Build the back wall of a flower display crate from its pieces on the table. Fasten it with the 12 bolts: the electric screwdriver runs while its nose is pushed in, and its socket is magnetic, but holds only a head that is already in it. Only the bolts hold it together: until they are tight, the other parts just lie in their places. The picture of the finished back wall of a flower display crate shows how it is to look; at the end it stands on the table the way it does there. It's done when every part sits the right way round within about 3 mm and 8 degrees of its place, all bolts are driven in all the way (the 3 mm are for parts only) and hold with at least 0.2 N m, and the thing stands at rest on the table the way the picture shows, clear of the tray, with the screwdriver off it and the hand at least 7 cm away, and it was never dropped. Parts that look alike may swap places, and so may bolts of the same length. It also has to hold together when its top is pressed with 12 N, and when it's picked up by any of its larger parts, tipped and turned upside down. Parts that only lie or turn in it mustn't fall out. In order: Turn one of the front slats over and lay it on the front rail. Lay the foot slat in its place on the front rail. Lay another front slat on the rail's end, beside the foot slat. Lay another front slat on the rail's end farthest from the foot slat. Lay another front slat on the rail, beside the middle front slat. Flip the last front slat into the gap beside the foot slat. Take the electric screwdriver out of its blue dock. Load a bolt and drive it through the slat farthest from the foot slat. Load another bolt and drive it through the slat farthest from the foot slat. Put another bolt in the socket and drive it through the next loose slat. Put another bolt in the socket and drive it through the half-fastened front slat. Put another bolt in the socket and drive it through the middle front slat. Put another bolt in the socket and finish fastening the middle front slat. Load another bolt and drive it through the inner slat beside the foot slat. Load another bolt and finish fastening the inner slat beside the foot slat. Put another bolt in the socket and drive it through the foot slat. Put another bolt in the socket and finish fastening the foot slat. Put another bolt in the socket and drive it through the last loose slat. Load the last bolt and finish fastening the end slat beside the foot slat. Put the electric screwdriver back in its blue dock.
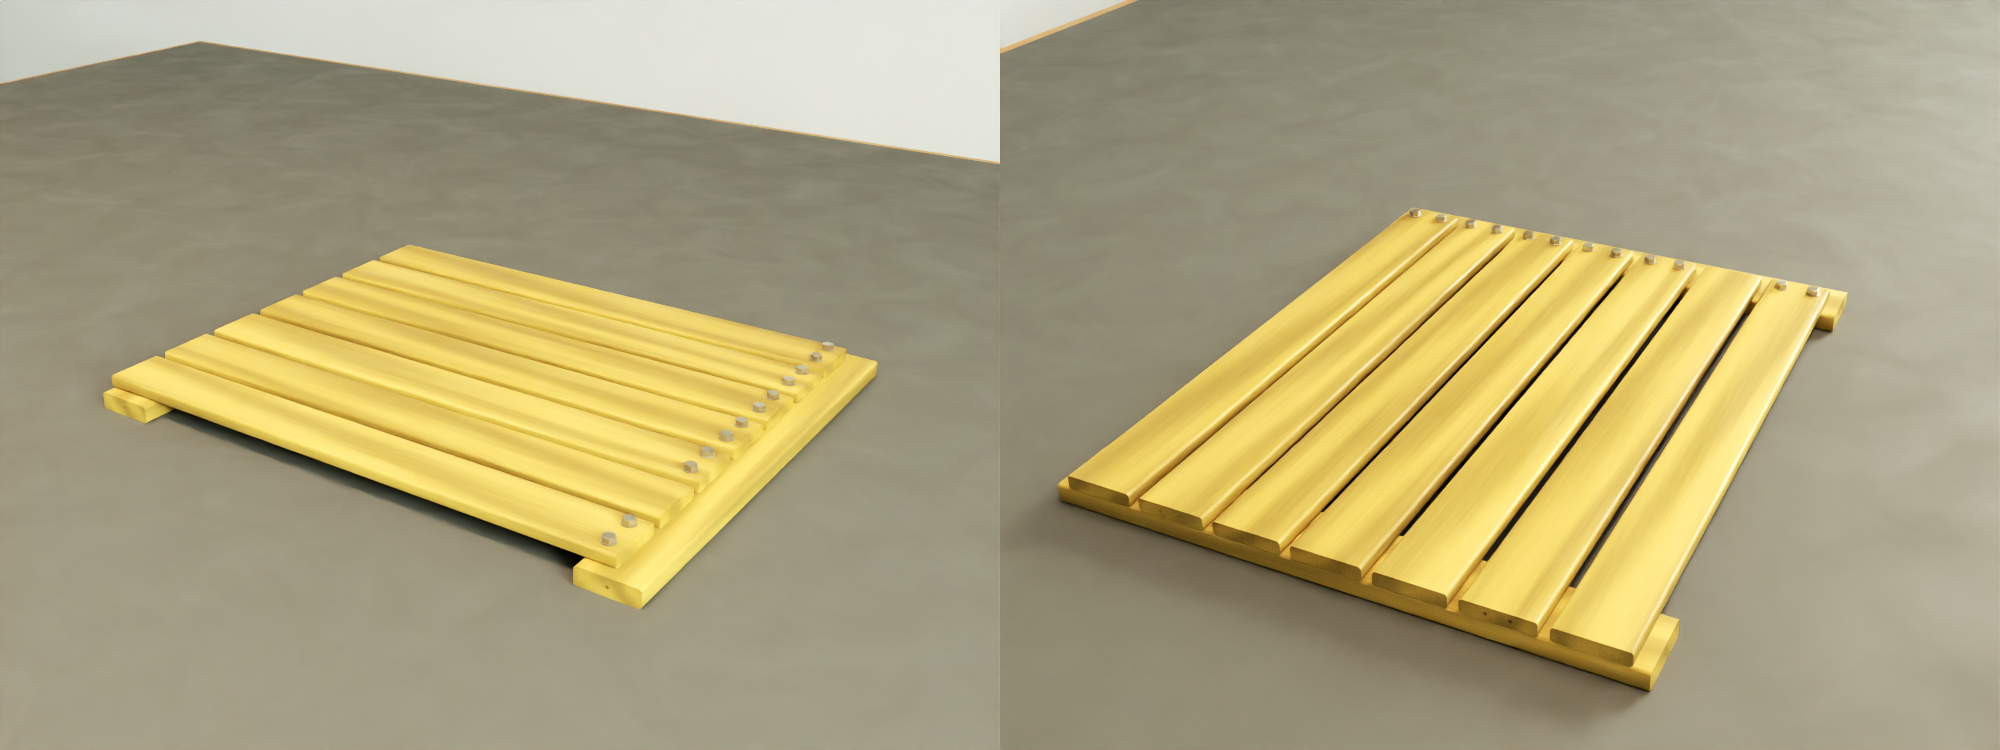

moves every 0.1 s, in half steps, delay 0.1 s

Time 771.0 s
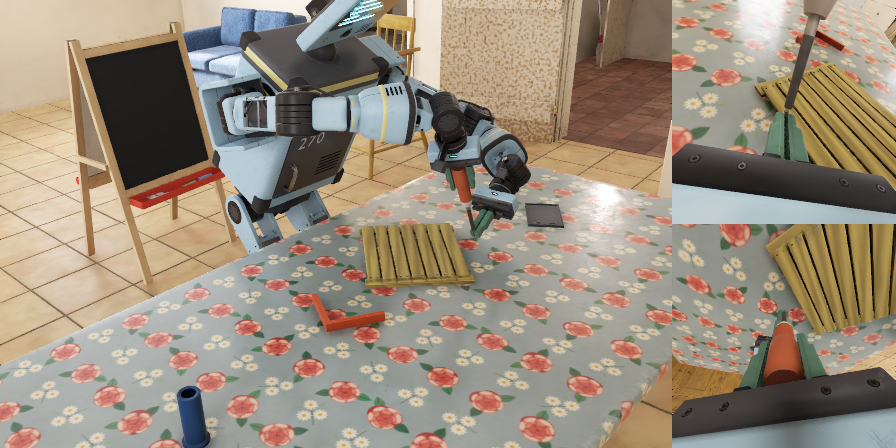C525 R570650607528590534406518529034e478597587 L580687619444550434424500565002e599650730

R503508503
R504512505
R505516507
R503514507
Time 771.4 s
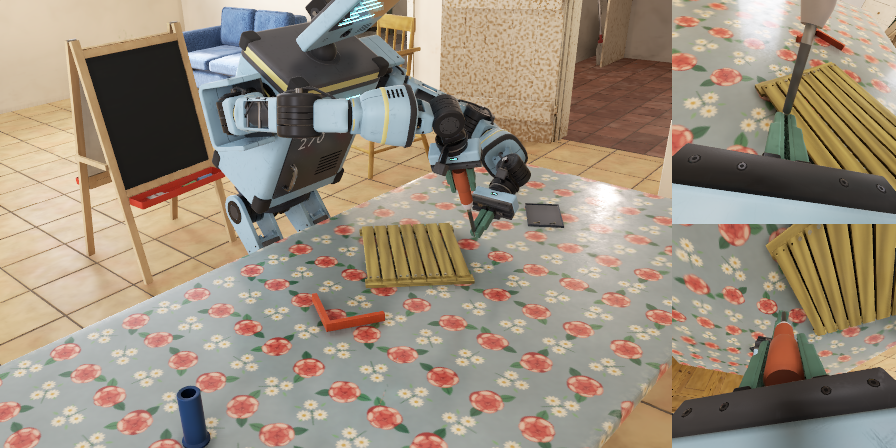C525 R570652607528590534406518530034e479598587 L580688619444550434424500564003e599650730

hold
R502506504
R503504503
R503506501 L497492497
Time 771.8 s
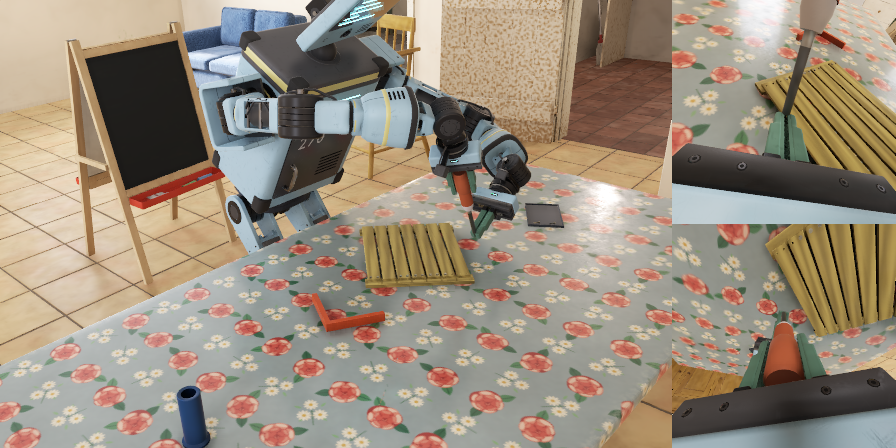C525 R571653608527590534406518529034e479599587 L580688619444551434424499565003e599650730

R501504502
R498500501
R497494499
R497494499
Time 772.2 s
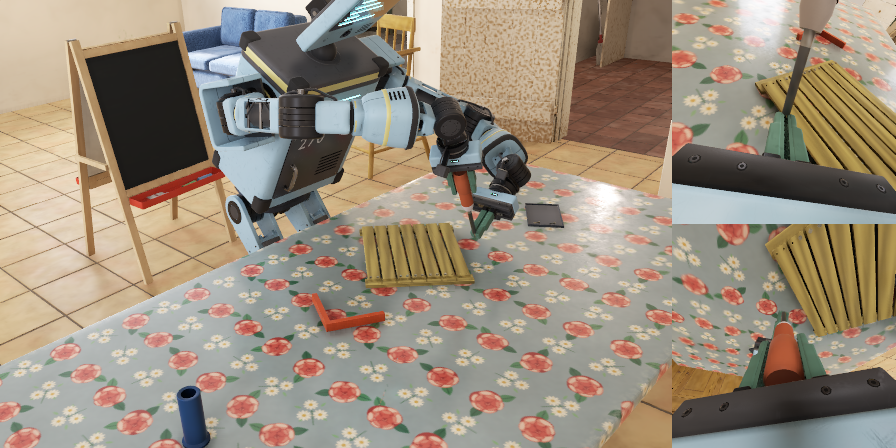C525 R570653608527590534406517529034e479598587 L580688619444551434424500564003e599650731

hold
hold
hold
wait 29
L500498500498500501515
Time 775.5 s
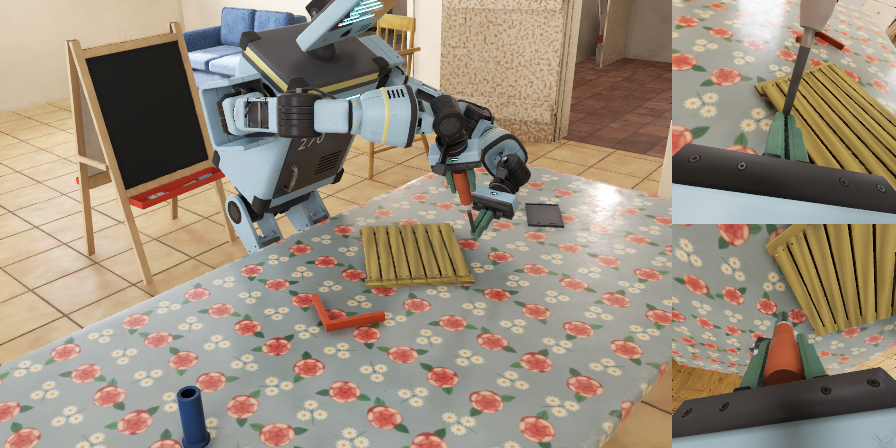C525 R570652607527590534406518529034e478598587 L580687619444550434424500565002e599650730

L500498500498500501511
hold
hold
L501502502
